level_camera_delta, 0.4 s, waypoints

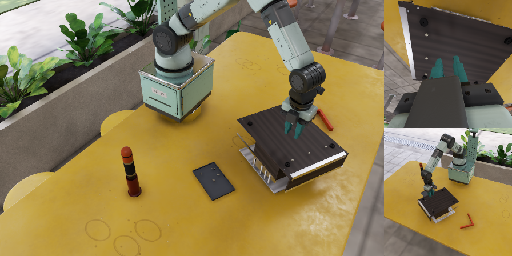R 335 700 736, 7 100 7, -74 0 67, 25. Camera 911, 0 68 73, 100 0 0

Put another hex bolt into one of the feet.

R354541498507468497500
